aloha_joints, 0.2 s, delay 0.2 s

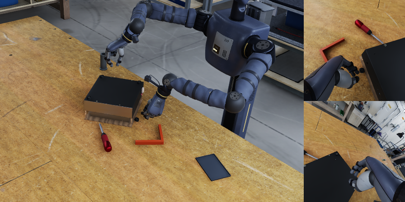R joints 99 37 -90 91 61 -88 78, 639 -199 251, 0 -1 -100, 91 -42 1, 14, tips 15 32 124, 23 61 125, 6 61 125, -10 40 66, -21 39 59. L joints 67 25 -79 93 53 -73 129, 577 -2 62, 2 -67 -74, -61 -60 53, 3, tips 15 -38 124, 24 -56 126, 6 -56 126, -10 -40 66, -21 -39 59. Torso joints 630. Base. Camera 1475 1273 1152, -49 -67 -55, -83 56 6
[1.164, 0.441, -1.376, 1.630, 0.918, -1.275, 2.255, 0.03, 0.015, -0.038, 0.124, 0.024, -0.056, 0.126, 0.006, -0.056, 0.126, -0.010, -0.040, 0.066, -0.021, -0.039, 0.059, 1.735, 0.646, -1.577, 1.590, 1.068, -1.531, 1.366, 0.14, 0.015, 0.032, 0.124, 0.023, 0.061, 0.125, 0.006, 0.061, 0.125, -0.010, 0.040, 0.066, -0.021, 0.039, 0.059, 0.630, 0.000, 0.000, 0.000]

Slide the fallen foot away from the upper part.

[1.154, 0.363, -1.383, 1.506, 0.904, -1.238, 2.221, 0.03, 0.015, -0.038, 0.124, 0.024, -0.056, 0.126, 0.007, -0.056, 0.125, -0.010, -0.040, 0.067, -0.021, -0.039, 0.059, 1.735, 0.646, -1.577, 1.590, 1.068, -1.531, 1.366, 0.14, 0.015, 0.033, 0.124, 0.023, 0.061, 0.125, 0.006, 0.061, 0.125, -0.010, 0.040, 0.066, -0.021, 0.039, 0.059, 0.630, 0.000, 0.000, 0.000]
